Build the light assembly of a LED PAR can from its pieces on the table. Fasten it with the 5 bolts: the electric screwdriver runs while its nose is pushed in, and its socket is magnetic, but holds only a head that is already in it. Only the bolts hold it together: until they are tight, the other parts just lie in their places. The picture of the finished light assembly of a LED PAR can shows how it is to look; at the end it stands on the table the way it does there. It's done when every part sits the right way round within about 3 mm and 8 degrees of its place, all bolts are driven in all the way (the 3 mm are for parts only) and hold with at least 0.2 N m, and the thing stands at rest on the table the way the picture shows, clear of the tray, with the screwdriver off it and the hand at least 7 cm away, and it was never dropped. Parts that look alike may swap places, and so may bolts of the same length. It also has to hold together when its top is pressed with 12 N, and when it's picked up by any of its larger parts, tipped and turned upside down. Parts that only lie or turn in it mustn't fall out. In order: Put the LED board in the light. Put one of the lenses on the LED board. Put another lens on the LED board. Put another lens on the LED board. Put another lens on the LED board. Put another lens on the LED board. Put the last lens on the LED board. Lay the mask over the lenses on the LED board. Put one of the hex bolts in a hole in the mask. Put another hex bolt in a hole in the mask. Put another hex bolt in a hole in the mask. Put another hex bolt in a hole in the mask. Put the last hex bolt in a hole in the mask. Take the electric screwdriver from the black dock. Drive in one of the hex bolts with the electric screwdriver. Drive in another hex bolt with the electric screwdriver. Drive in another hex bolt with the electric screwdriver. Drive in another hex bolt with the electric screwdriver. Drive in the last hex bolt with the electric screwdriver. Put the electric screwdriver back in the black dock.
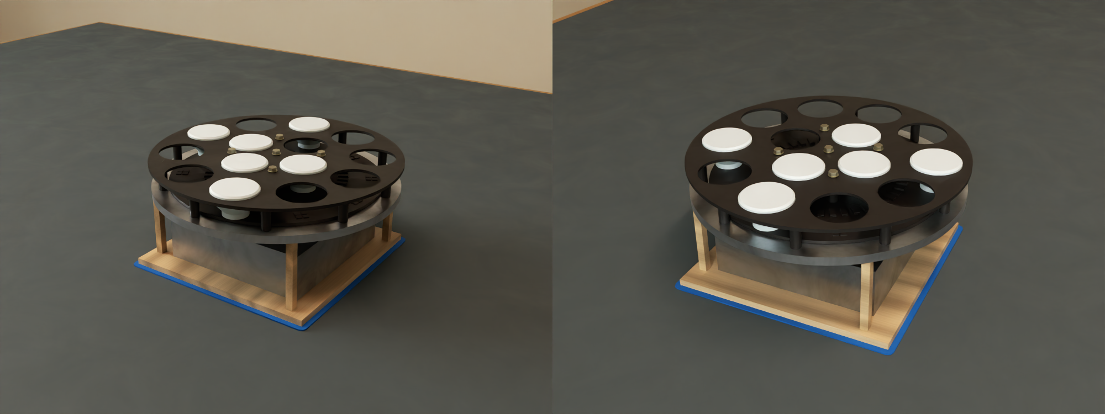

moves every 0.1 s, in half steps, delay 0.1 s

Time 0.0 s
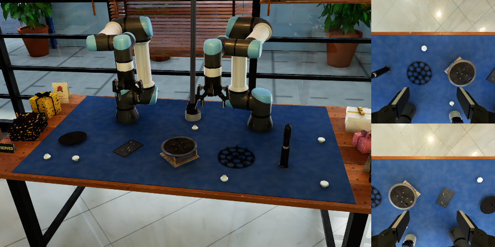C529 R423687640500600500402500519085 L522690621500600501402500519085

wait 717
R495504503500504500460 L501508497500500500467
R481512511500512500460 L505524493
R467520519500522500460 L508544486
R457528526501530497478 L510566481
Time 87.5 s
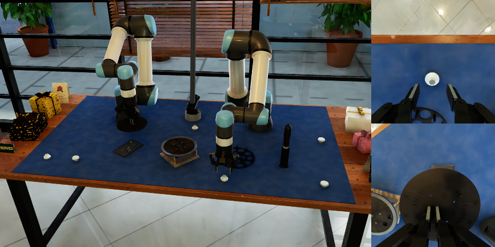C529 R420735673502600500421502562007 L533764599500600501402500519052

R563510478499464498500
R562510479497464499500
R562512479497462499500
R562514479499462498500
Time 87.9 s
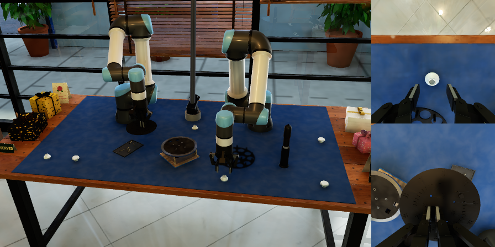C529 R435738668502600500406502534007 L533764599500600501402500519052

R564514480500464500500
R564514480498464501500
R566516479497464499500
R563516478499464498500
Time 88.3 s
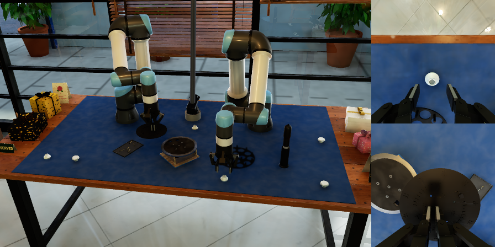C529 R449741663501600500400501506007 L533764599500600501402500519052

R560514480500464500500
R558514481500464500500
R560514480499464498500
R562514479499462498500
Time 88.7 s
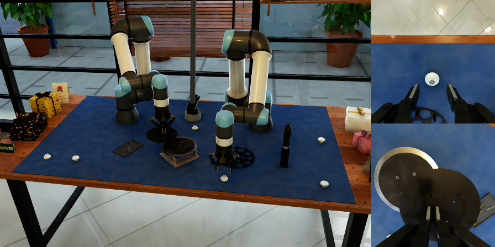C529 R461744660500600501402500482007 L533764599500600501402500519052

R563512478497464499500
R563516481498466501500
R557520484500466500500
R543524487499472498500
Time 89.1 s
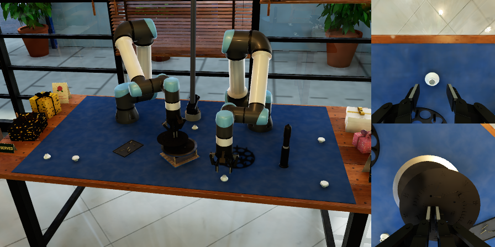C529 R477748655499600500412499452007 L533764599500600501402500519052

R525524491499484498500
R510518497
R502508499
hold
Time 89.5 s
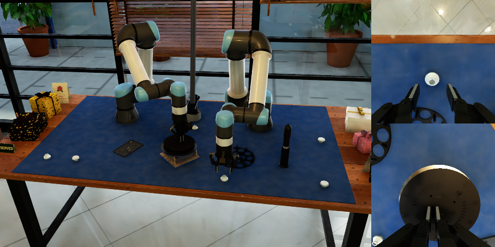C529 R482752653500600500418500443007 L533764599500600501402500519052

hold
hold
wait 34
R498506504
R497514506502498499500
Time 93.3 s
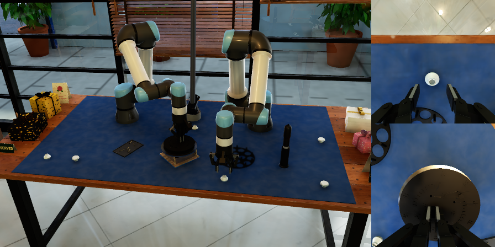C529 R482752653500600500417500444007 L533764599500600501402500519052

R497518506
R498520504
R501514502
hold
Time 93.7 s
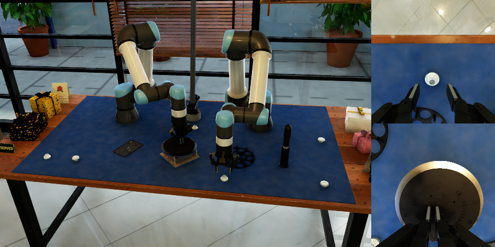C529 R481756654500600501418501443007 L533764599500600501402500519052

R500498500
hold
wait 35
R500502500
R500504500
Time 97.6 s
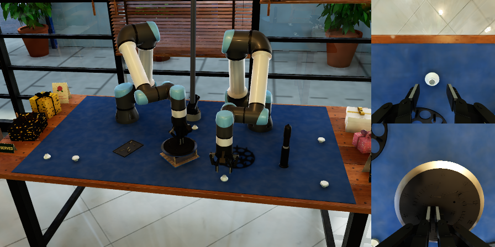C529 R481756654500600501418501443007 L533764599500600501402500519052

R500504500
R500504500
hold
R500504500
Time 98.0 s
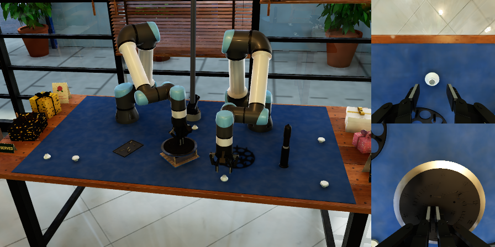C529 R481757654500600501418501443007 L533764599500600501402500519052

R500504500
R500500500
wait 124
R500500500500500500514
R500500500500500500513
hold
hold
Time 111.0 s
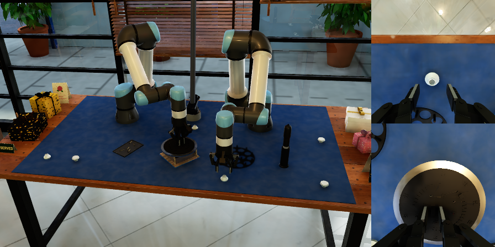C529 R481757654500600501418501443020 L533764599500600501402500519052

hold
R500488500 L500510500
R500470500 L503524501
R500462500 L504536502
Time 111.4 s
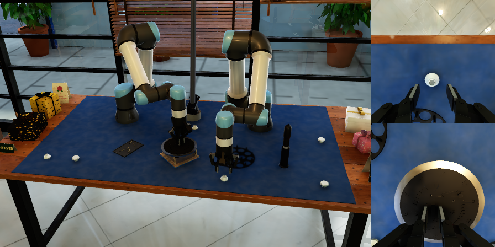C529 R481755654500600501418501443020 L533766599500600501402500519052

R500466500 L504538502
R500478500 L503534501
L502526499
L500514500
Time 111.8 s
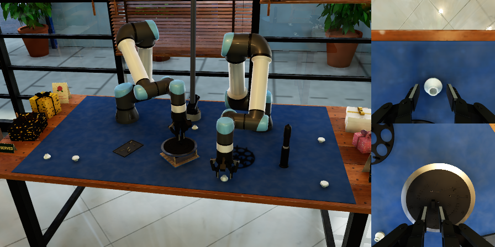C529 R481749654500600501418501443020 L534774599500600502402500519052

L500506500500500500468
hold
hold
hold
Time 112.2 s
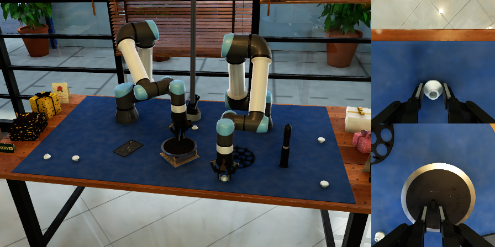C529 R481749654500600501418501443020 L534775599500600501402500519035

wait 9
R500498500499502498532 L500496500
R501490502499508494500 L500480500
R499482503496514489500 L498462501503500501500
R498474505494522485500 L492452509512498500500
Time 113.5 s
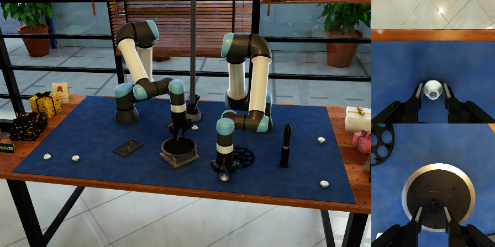C529 R481748654502600500416502445052 L534773599500600502402500519035

R499470507494526481500 L485450518523496501500
R499470507493528479500 L475450525531496501500
R497472506493528479500 L468450532535496501500
R497472506493528479500 L464456534538496502500
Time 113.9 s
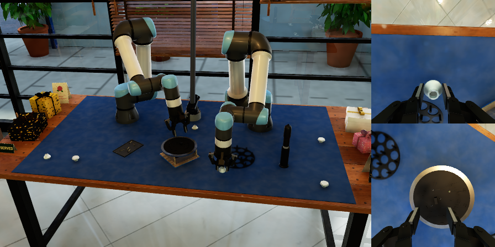C529 R481742656515599493408511462052 L531762603499599515401497516035

R496470505493528479500 L463460532539494501500
R496470505492528482500 L467464530539494501500
R497470506491528480500 L468464532539496501500
R498472505493528479500 L468464532539496503500
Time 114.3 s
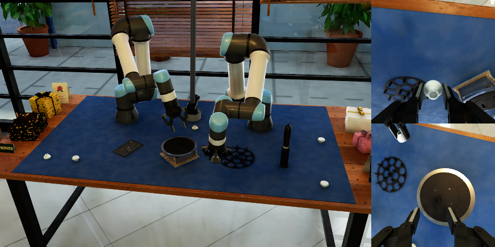C529 R480735657529594481405526483052 L522752611498590544401492510035

R498470505493528479500 L466464533539494503500
R499470507493528479500 L464462534539494501500
R498470505493528479500 L464458534539494501500
R498468504494528481500 L464460534540494502500
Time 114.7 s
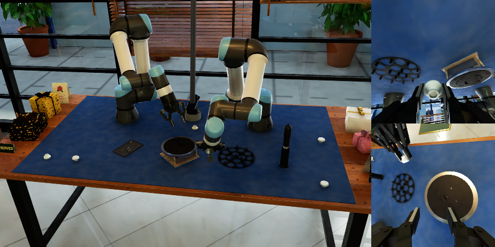C529 R480729658537588470408539499052 L516745617495577564401489505035

R497466506492528482500 L464462534540494502500
R498468508491528480500 L464464534539496501500
R498468508493528479500 L466462533539496501500
R498468505493528479500 L463462532540494502500
